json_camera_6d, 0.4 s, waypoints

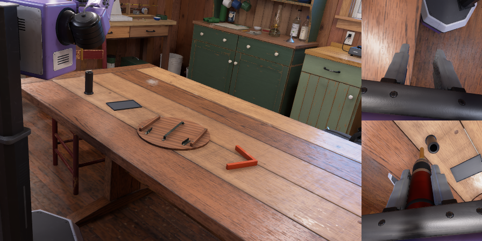R -475 -448 1738, -11 92 39, 96 0 28, 31. L -735 -305 1687, 18 98 10, -71 20 -68, 40. Base. Camera 639, 12 -92 -38
{"right": {"position": [-0.475, -0.448, 1.738], "rotation": [-0.252, -0.401, 0.881, 0.961, 0.002, 0.276], "gripper": 0.031}, "left": {"position": [-0.735, -0.305, 1.687], "rotation": [0.683, -0.052, -0.729, -0.708, 0.197, -0.678], "gripper": 0.040}, "base": [0.000, 0.000, 0.000]}

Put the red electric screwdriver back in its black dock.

{"right": {"position": [-0.432, -0.440, 1.732], "rotation": [-0.180, -0.400, 0.899, 0.976, 0.041, 0.214], "gripper": 0.000}, "left": {"position": [-0.700, -0.305, 1.698], "rotation": [0.633, -0.041, -0.773, -0.758, 0.170, -0.629], "gripper": 0.040}, "base": [0.000, 0.000, 0.000]}
